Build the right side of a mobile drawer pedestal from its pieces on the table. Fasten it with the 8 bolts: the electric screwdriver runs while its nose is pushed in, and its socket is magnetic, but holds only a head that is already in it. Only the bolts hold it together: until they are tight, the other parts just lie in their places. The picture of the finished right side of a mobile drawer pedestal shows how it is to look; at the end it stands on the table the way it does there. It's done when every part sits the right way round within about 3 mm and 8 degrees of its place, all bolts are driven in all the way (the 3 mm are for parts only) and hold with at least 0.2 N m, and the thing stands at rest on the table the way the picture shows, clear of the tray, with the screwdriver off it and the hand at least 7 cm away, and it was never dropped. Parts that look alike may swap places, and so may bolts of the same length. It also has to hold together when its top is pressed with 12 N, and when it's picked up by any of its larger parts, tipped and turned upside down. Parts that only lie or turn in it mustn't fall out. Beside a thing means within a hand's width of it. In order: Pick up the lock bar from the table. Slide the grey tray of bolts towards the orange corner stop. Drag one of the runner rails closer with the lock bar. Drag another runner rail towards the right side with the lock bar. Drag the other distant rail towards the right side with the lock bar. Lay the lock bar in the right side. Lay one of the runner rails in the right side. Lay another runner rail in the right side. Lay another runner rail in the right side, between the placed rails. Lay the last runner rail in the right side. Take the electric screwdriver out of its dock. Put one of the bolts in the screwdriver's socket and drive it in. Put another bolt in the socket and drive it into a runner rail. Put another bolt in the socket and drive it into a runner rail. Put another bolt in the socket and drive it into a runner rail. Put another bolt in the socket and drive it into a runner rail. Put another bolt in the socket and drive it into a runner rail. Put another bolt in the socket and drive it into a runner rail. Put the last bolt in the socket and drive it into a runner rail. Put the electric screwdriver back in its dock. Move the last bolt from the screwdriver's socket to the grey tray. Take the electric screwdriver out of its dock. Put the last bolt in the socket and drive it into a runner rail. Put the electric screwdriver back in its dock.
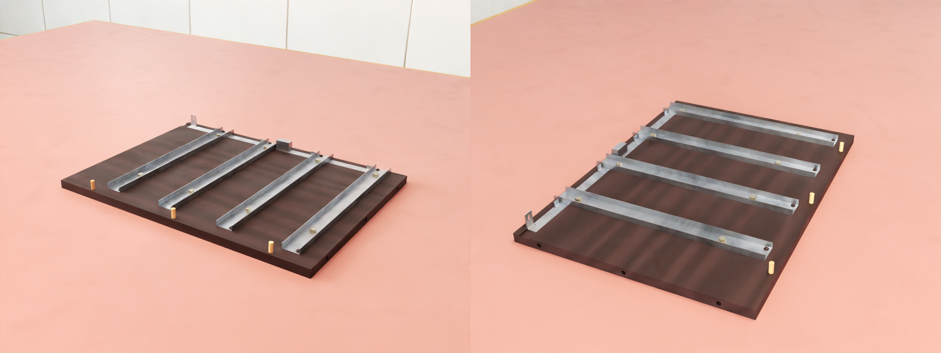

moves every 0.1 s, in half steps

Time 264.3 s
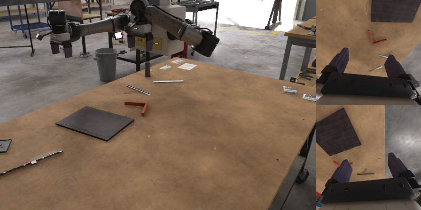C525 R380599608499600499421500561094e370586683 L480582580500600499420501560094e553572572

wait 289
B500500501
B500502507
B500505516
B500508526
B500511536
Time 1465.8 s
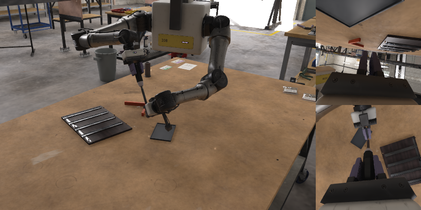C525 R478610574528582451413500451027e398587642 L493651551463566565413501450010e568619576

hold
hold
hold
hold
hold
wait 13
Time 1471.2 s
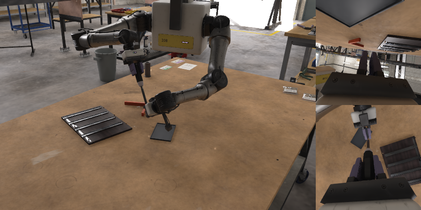C525 R478610574528582451413500451027e398587642 L492651551463565566413501450010e568619576

L496500503514500507500
L497498507523500513500
L496498509528500516500
L494496508528500516500
L495496506530500517500
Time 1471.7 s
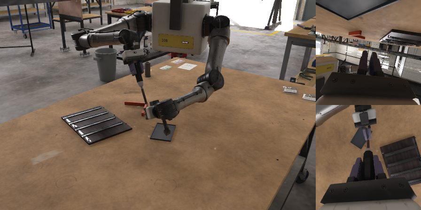C525 R478610574528582451413500451027e398587642 L491650553457547577413501450010e564620578

L495496506529500518500
L497496505528500516500
L497496507528500516500
L496496505523500513500
L496498503515500510500
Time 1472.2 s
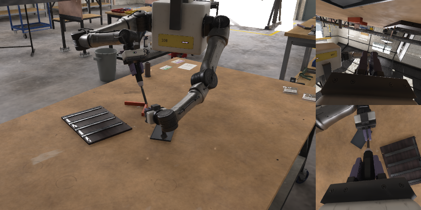C525 R478610574528582451413500451027e398587642 L490649554452520585413501451010e556619580

L498498499509500504500
L500500500
hold
hold
hold
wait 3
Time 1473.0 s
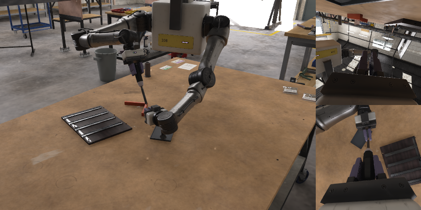C525 R478610574528582451413500451027e398587642 L490649555451516586413501451010e554618580

hold
L500500500
hold
hold
hold
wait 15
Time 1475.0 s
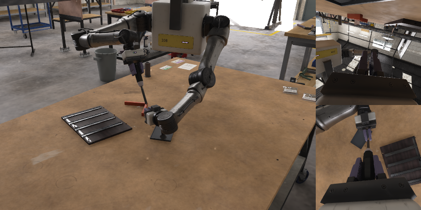C525 R478610574528582451413500451027e398587642 L490649555451516586413501451010e554618580

hold
hold
hold
hold
hold
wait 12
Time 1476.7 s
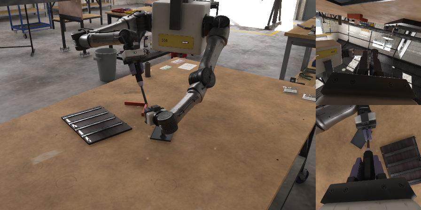C525 R478610574528582451413500451027e398587642 L490649555451516586413501451010e554618580

hold
hold
hold
hold
hold
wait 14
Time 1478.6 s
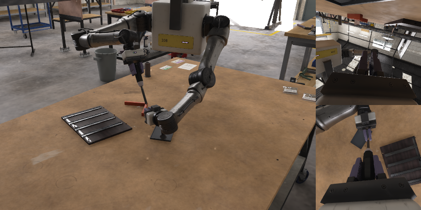C525 R478610574528582451413500451027e398587642 L490649555451516586413501451010e554618580

hold
hold
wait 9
R491500500502500501500 L501500498496500498500
R476504499504500502500 L501502498491500496500
R453510500507500503500 L503506495482500491500
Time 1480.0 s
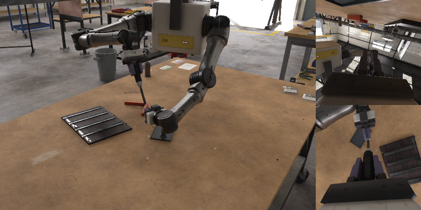C525 R476611574527583452413500451027e398586643 L490649554452519585413501451010e555618580

R431514500510500507500 L504510491474500485500
R413516500514500509500 L507512486462500477500
R405516499515500510500 L511514481451500472500e551498482
R401514499517500511500 L510514485444510482490
R401512499517500511500 L503514493443528503500
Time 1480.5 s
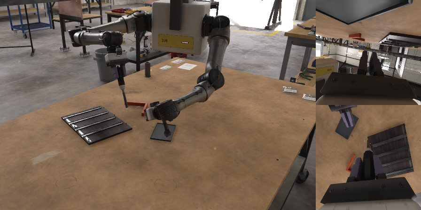C525 R454615574521591463413499450027e392584653 L492653551460556573412499453010e565618577

R402512501515500510500 L496512505444544520500
R401512503515500510500e486484524 L490510511448550526500
R402514501517500511500 L490510511449554527500
R403512498517502511500 L489508508450556525500
R401510499517502511500 L488506503452558526500
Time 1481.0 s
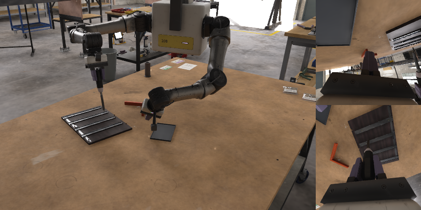C525 R431619574513596476413500450027e388581659 L491656552473578556405469497000e567618575

R400506500515500510500 L486508502455560525500
R401504503515500510500 L484510501456560521500
R403506502515500510500e499484497 L482508500457562519500e498484495
R403506502517500511500 L481506498457564519500
R403506502517500511500 L478504496457564519500
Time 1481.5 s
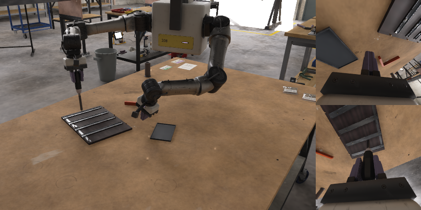C525 R403621575504600492413500450027e388578659 L485657551481593531432465565000e567615574

R414510503514500509500 L477506498459564516500
R435520502510500507500 L474504499460566514500
R460528501506500505500 L470504497461568512500
R485532499 L468502498461568512500
R498524499 L466500497460566509500
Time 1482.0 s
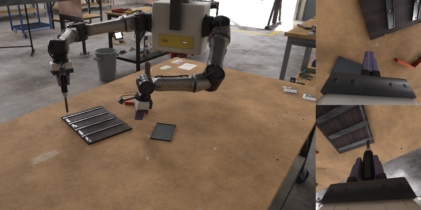C525 R388626575499600501413500450027e389579657 L478658551481598510481486597000e564613573

R503512499 L464500500461568508500
L460498501462568506500e483480494
L458498500460568505500
L457496501460568505500
L457494506461568503500
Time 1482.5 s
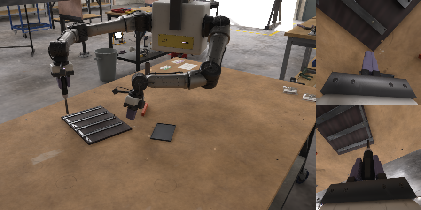C525 R388628575499600501413499450027e389580657 L467657551474596486546525585000e560609572

L454494507460566501500
L452492508458566500500
L448494511458566500500
L447492512459566498500
L446492516457566497500
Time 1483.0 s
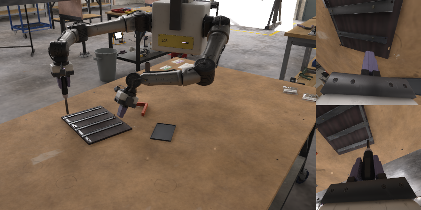C525 R389628575499600501413499450027e389580657 L454656555461588472583546531000e554605573

L449494518455564496500e470476501
L449494522453564495500
L448496524453562495500
L447498528453562495500
L449500531452562494500
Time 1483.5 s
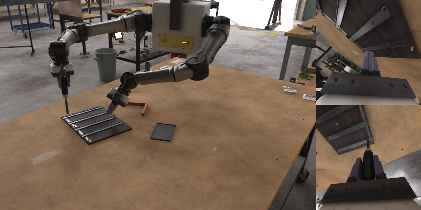C525 R389628575499600501413499450027e389580657 L442655560448577464585542468000e546600574

L449500533452560494500
L448502535453556495500
L450502534455552496500
L458502531461544497500
L466506524470534497500
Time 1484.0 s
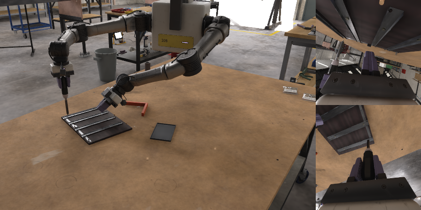C525 R388628575499600501413499450027e389580657 L429656570432564465553511416000e537596578

L472514516479526499500
L475522506485518499500
L475534497
L478536491498502499500
L481532493
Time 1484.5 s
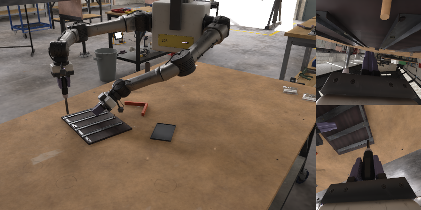C525 R388628575499600501413499450027e389580657 L422663571428561468541500409000e530599584

L489522495
hold
hold
L498500499
L498500499
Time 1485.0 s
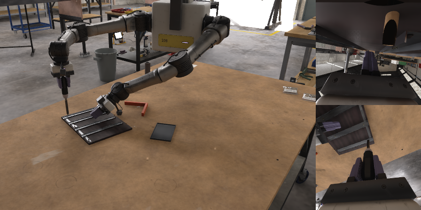C525 R389628575499600501413499450027e389580657 L421665570428561467541500409000e528601586

hold
hold
hold
hold
hold
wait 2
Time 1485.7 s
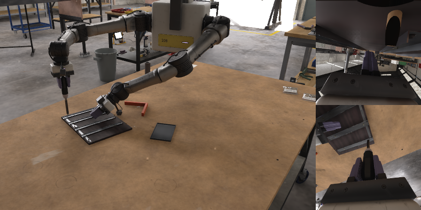C525 R388628575499600501413499450027e389580657 L421666570428561467541500409000e528601586

hold
hold
hold
hold
hold
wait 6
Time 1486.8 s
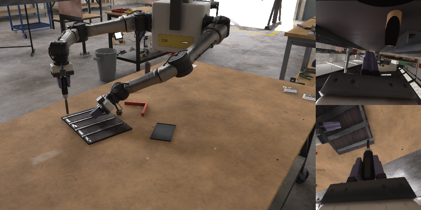C525 R388628575499600501413499450027e389580657 L421666570428561467541500409000e528601586

hold
hold
hold
hold
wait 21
R497502501
